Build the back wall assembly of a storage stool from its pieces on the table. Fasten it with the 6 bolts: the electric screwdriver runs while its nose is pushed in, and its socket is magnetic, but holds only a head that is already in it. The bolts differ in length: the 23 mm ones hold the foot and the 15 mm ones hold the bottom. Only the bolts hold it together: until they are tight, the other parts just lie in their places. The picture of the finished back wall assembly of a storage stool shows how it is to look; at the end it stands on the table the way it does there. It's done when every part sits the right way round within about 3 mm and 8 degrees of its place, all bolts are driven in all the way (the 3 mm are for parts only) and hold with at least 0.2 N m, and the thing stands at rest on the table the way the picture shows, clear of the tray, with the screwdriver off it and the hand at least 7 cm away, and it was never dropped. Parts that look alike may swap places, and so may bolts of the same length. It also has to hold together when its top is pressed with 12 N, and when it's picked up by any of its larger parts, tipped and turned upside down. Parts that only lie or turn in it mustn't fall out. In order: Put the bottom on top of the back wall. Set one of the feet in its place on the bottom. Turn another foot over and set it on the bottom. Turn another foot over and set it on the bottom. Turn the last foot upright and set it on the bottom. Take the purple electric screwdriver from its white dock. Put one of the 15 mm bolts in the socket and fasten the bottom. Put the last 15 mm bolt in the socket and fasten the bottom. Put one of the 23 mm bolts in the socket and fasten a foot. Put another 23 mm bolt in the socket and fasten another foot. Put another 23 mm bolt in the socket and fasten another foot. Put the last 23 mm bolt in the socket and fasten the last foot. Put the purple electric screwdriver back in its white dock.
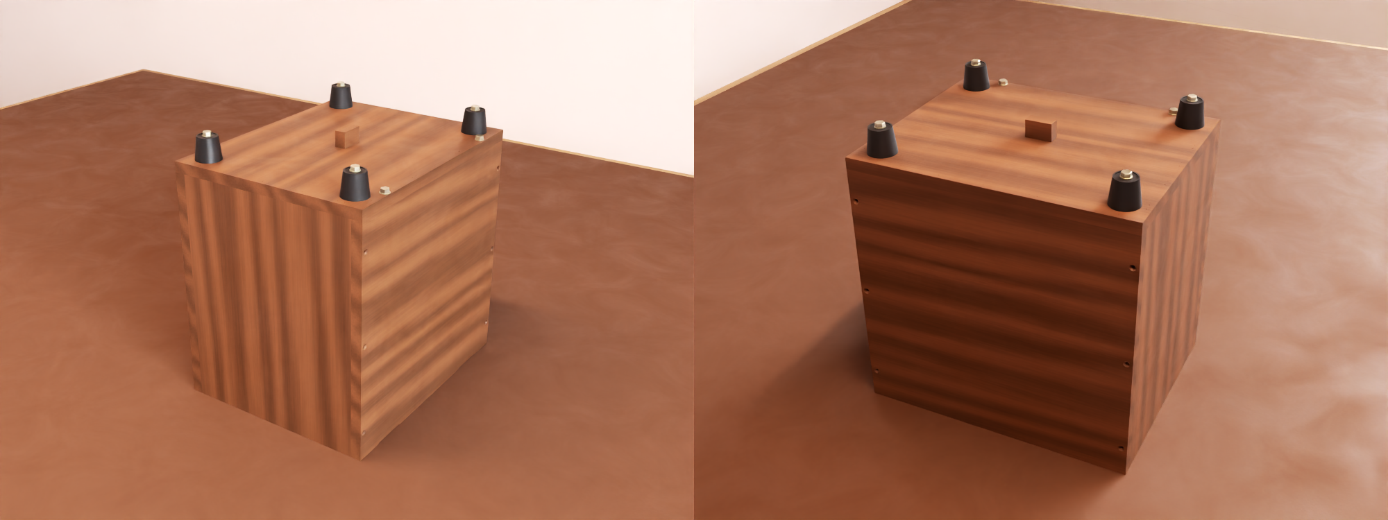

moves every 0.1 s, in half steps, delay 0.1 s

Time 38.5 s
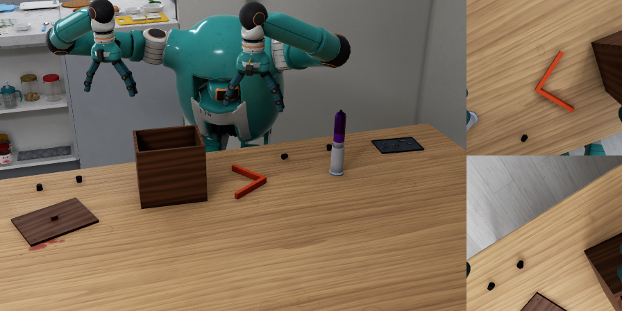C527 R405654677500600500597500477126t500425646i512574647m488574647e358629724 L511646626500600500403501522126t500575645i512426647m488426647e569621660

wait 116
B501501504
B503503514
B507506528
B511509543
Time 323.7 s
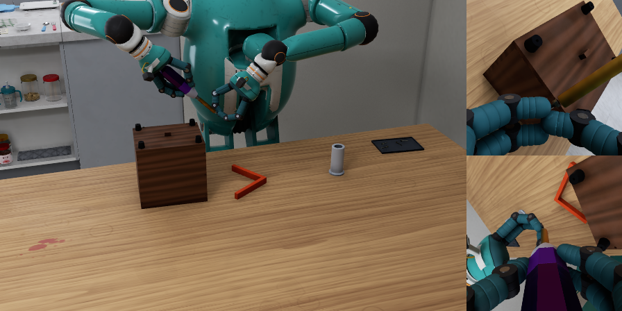C527 R465636632566572520425561525021t500482645i512519646m488520646e385598683 L487661639433572481430447548000t500506628i512496630m488497629e593611684

R492492499
hold
hold
hold
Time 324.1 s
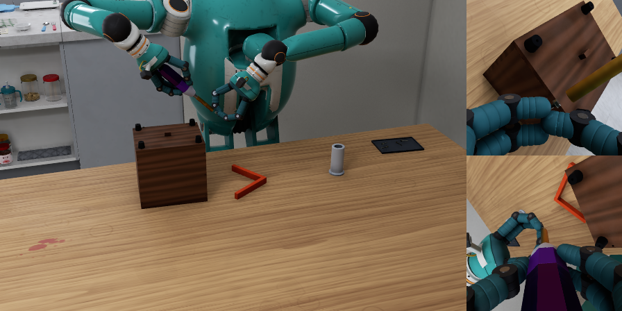C527 R464635632566572520425561526021t500482645i512519646m488520646e385598683 L487661639433572481430447548000t500506628i512496630m488497629e593611684

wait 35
R504500501
R508502501
R508504499
R504502499
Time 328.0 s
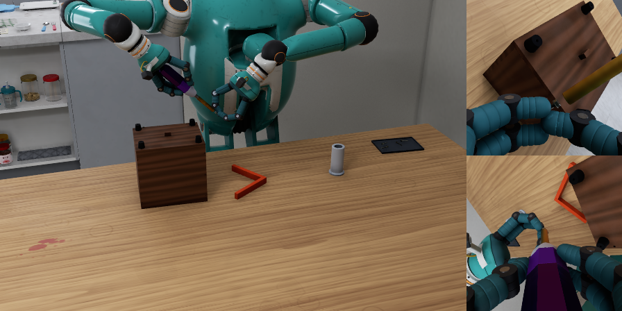C527 R465635632566572520425561525021t500482645i512519646m488520646e385598683 L487661639433572481430447548000t500506628i512496630m488497629e593611684

R502502500500502500500
R504502503
R502502502
R502500500
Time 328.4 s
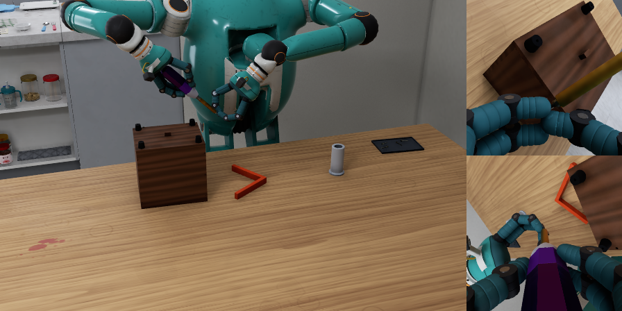C527 R466636632566572519425561526021t500482645i512519646m488520646e385599683 L487661639433572481430447548000t500506628i512496630m488497629e593611684

R502500500506506501500
R502498498514512504500
R500498500508508501500
R499498504498498500500
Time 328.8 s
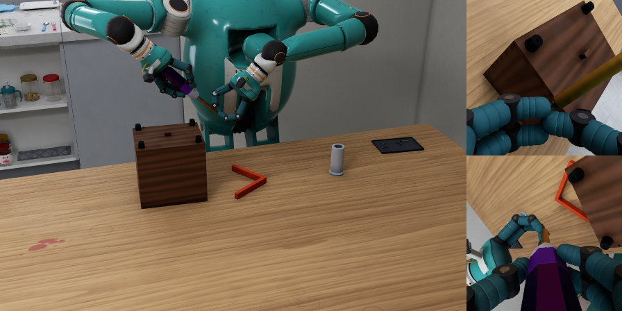C527 R466636632566572520426559532021t500482645i512519646m488520646e386599682 L487661639433572481430447548000t500506628i512496630m488497629e593611684

R497500504500500500500
R498500502506508501500
R496502499514514504500
R496502497518516504500
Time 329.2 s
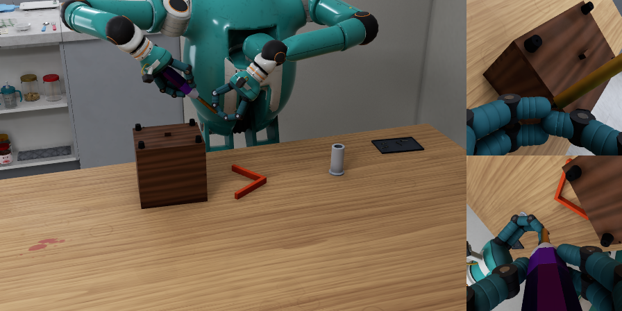C527 R466637633567572519427558535021t500481645i512519646m488520646e385598683 L487661639433571481430447548000t500506628i512496630m488497629e593611684

R499500494518518504500
R503496494515518506500 Lt500498499i500502499m500502500
R504494499515516506500 Li500503499m500502499
R504496503516516504500 Li500502499
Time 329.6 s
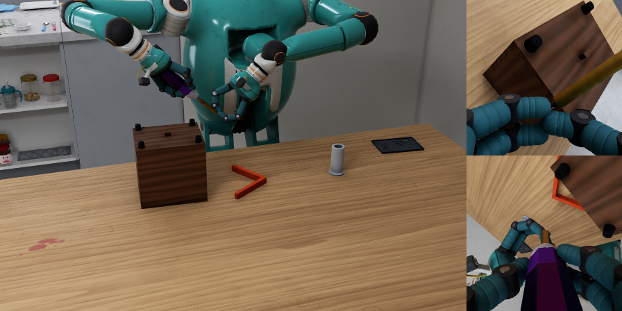C527 R466637632567572520431550552021t500481645i512519646m488520646e386598682 L487661639433572481430447548000t500506628i512496630m488497630e593611684

R501498506516516504500 Lm500501499
R497500508514516504500
R495502503504504501500
R496502499492490497500
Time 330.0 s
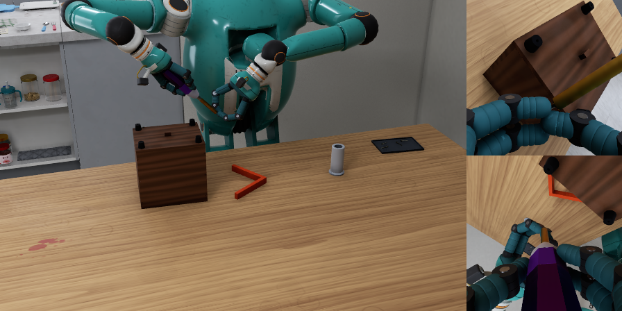C527 R466637633567572520436541565021t500481645i512519646m488520646e385598683 L487661639433571482430447548000t500506628i512497630m488497629e593611684

R501500496484482496500
R501498496478476495500
R502498498475474494500
R502496500475474492500
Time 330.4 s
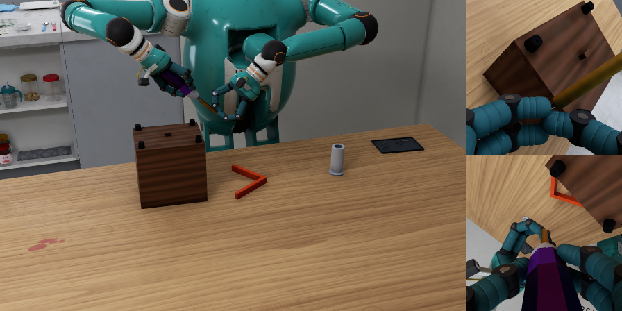C527 R466637632567572520431549552021t500481645i512519646m488520646e386599682 L487661639433572481430447548000t500506629i512497630m488497629e593611684

R501496504475474492500
R499498504475474492500
R500498502475474494500
R500500500477474495500
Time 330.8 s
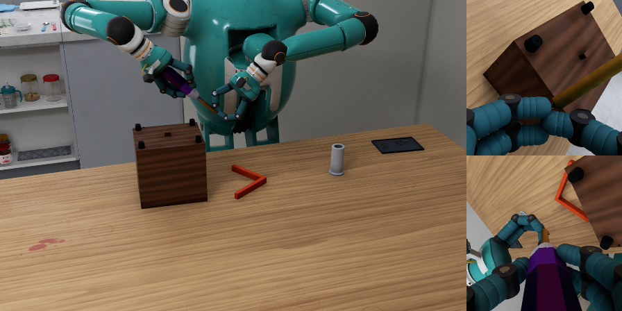C527 R466637633566572519425562524021t500481645i512519646m488520646e385599683 L487661639433571481430447548000t500506628i512497630m488497630e593611684

R500500500482480496500e500496500
R500498500490490497500 Le498496502
hold
R498492500502504500500
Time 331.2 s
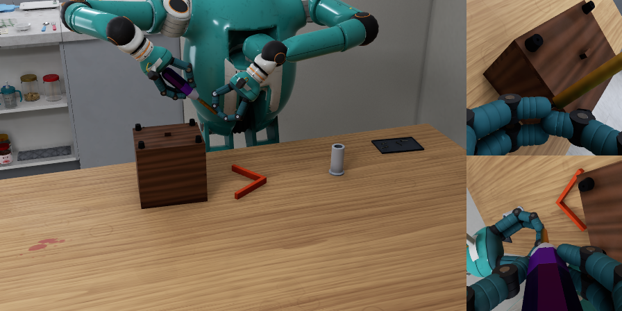C527 R466637633566572520425566508021t500481645i512519646m488520646e385599682 L487661639433572482430446547000t500506629i512497630m488497630e593612684

hold
hold
R498496500
hold
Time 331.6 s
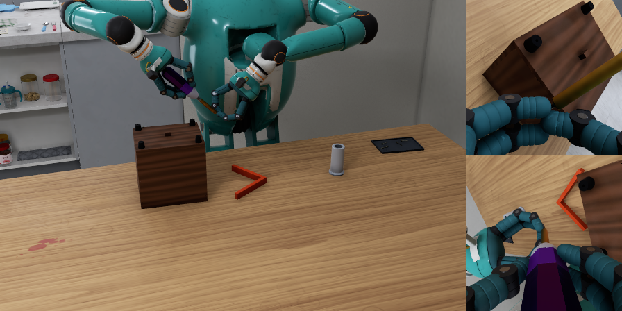C527 R466637632566572519425566510021t500481645i512519646m488520646e385599683 L487661639433571482430447548000t500506629i512497630m488497630e592611685

hold
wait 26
L500502500t500499500i500501500m500501500
Lt500502500i500497500m500497500
Lt500505501i500494501m500494501
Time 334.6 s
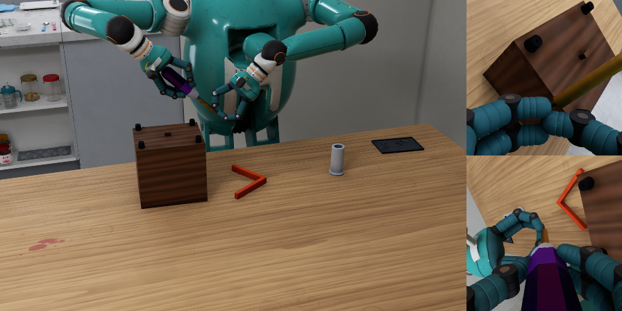C527 R466637632566572519425566510021t500481645i512519646m488520646e385599683 L487661639433571481430447548000t500506629i512497630m488497630e592611685

Li500493501m500493501
Lt500504501m500495501
Li500497500
hold
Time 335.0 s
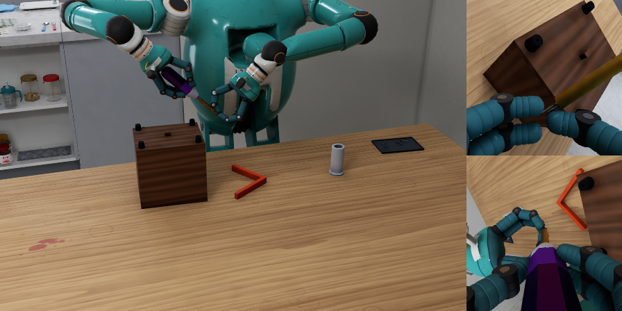C527 R466636632566572519425566510021t500481645i512519646m488520646e385599683 L487661639433572482430447548004t500511630i512490631m488490631e592611685

hold
Lt500503500i500497500m500496500
hold
Lt500503500i500497500m500497500
hold
L502500500
hold
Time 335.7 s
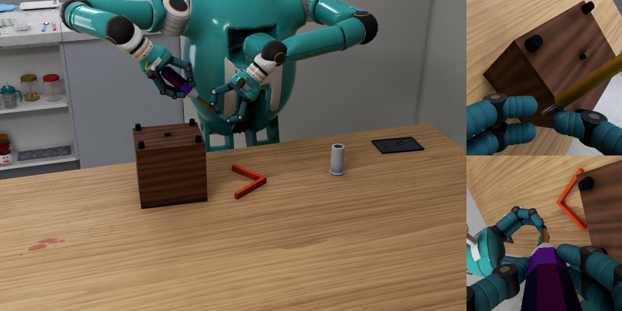C527 R466636632566572519425566510021t500481645i512519646m488520646e385599683 L487661639433572481430447548012t500515630i512486631m488486631e592611685

L506500501
R498496500 L510500503
R494492499500500502500 L517502506
R488484498 L525504510500500498500t500498500i500501500m500501500
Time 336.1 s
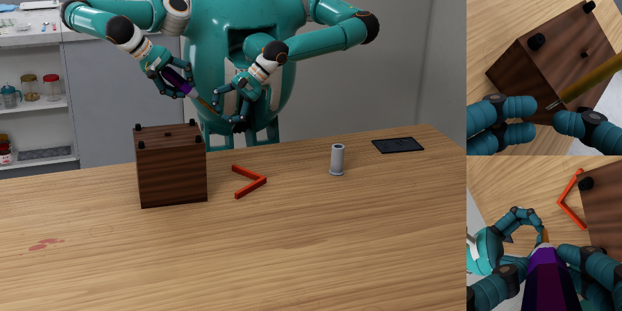C527 R465636632566572519425566510021t500481645i512519646m488520646e385599683 L488661640433571481430447548012t500515630i512486631m488486631e593611685

R486474502499500508500 L538506515501500494500t500497499i500501499m500502499
R483466508496500518500 L553508526501500492500t500495498i500503499m500503499
R487464524492500529500 L566514533501502490500t500499500i500501500m500501500
R494464546490500541500 L577520541504502488500
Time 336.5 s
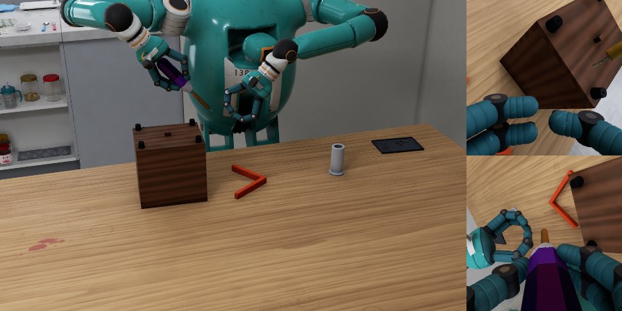C527 R462631633559579517419559509021t500481645i512519646m488520646e385596684 L498663644436574482428450547007t500511629i512488630m488488630e600610688

R503474565487500549500 L585522544504502488500t500502501
R512490574487500551500 L591522545502502488500e564484545
R515510569487500551500 L592524547502502486500
R513526552487500549500 L589526545504502486500
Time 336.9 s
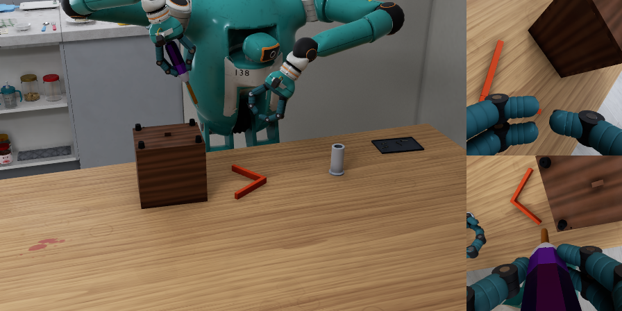C527 R463628649522597508403522504021t500481645i512518646m488520646e388590682 L520668655444581484424457548008t500513630i512488630m488488631e618607699

R509532534489500539500 L589528545504502486500
R508530517492500529500 L591528545504502486500
R503520508495500520500 L590528547504502486500
R501510504 L591526545504504488500e544486563
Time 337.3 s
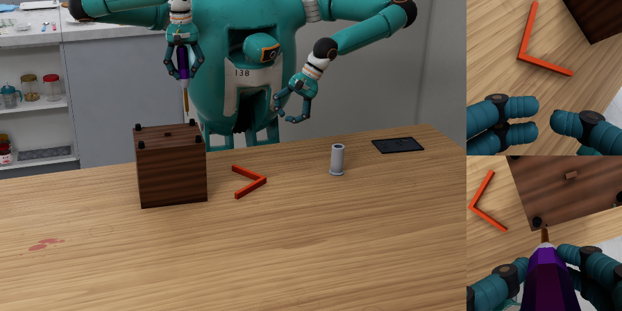C527 R464634654500600501400500504021t500481645i512518646m488520646e393590676 L538674663451586486421462548008t500513630i512488630m488488631e627606709

R502502500500500502500t500526487 L591524545502504488500
R500500500 L588524547502502486500
L590528547504502486500
L593528545504502486500
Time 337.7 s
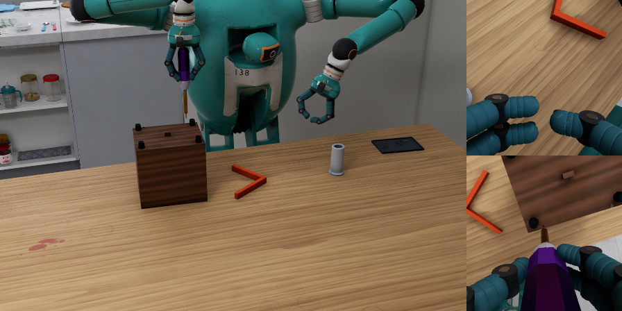C527 R464635654497600501400497504021t500481645i512518646m488520646e395591674 L558680674459590488418469549008t500513630i512488630m488488631e636603723

L593530545504502486500
L591530545504502486500
L589530545504502486500e516484561
L588530547504502486500
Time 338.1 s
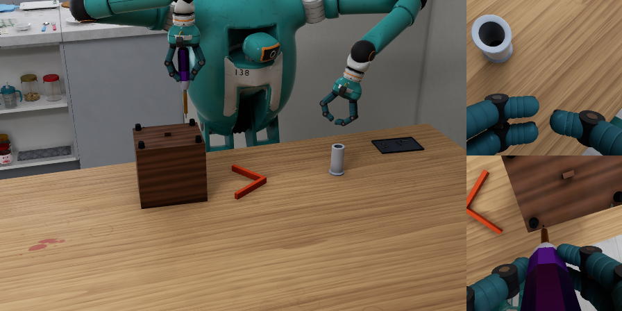C527 R464635654498600501400498504021t500481645i512518646m488520646e395591674 L578686684468594491416476549008t500513630i512488630m488488631e642602739

L591526545502502488500
L592528547502502488500
L590528547504502486500
L589530545504502486500
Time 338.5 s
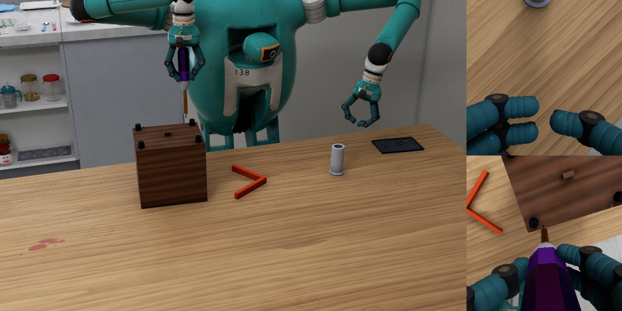C527 R464635654498600501400498504021t500481645i512518646m488520646e395591674 L599693694476597493415483550008t500513630i512488630m488488631e645599753

L587532542504502486500
L589532543504502486500
L591534543504502486500
L589536543502502488500
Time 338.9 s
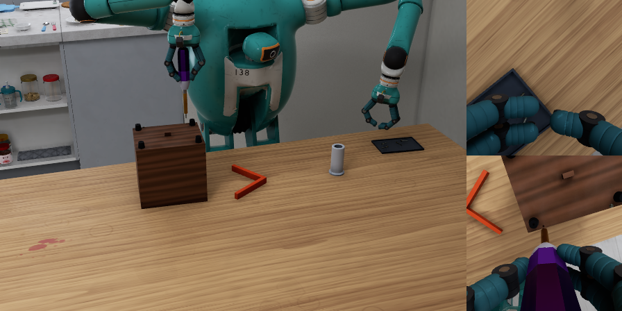C527 R464635654498600501400498504021t500481645i512518646m488520646e395591674 L618700704486599497415490551008t500513630i512488630m488488631e645597762

L581538542502502488500
L575538539504502486500
L562538531504502486500
L545534522501502490500e501506492
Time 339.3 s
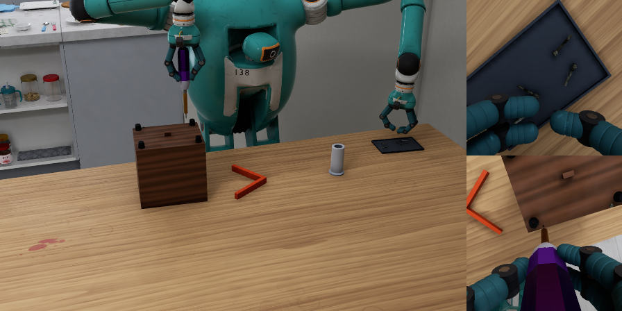C527 R464635654498600501400498504021t500481645i512518646m488520646e395591674 L636708712495600499415496552008t500513630i512488630m488488631e645598767

L528528514501500492500
L517520506501500494500
L507516505
L502508502500500498500
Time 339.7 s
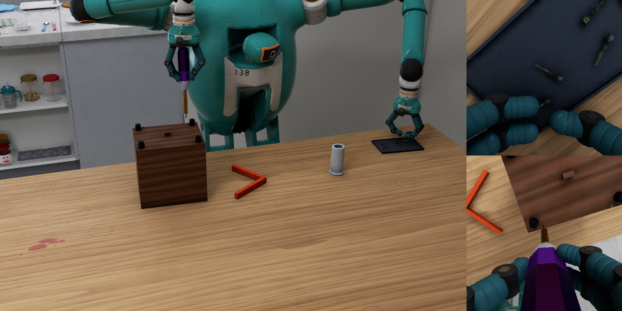C527 R464635654498600501400498504021t500481645i512518646m488520646e395591674 L642714715500600500415500553008t500513630i512488630m488488631e645599765

L500504500
hold
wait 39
R502500500
R502504500
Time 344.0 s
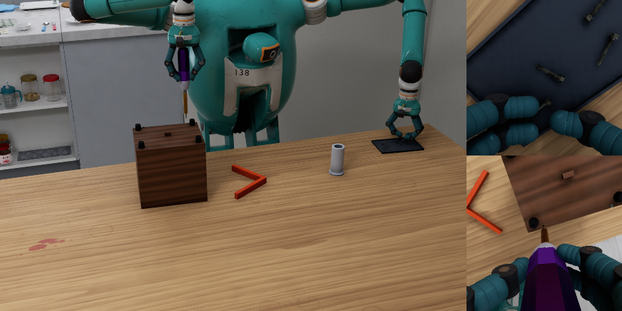C527 R464635654498600501400498504021t500481645i512518646m488520646e395591674 L642714715501600500415500553008t500513630i512488630m488488631e645600765

R500508500
R500510500
R500510502
R500508502
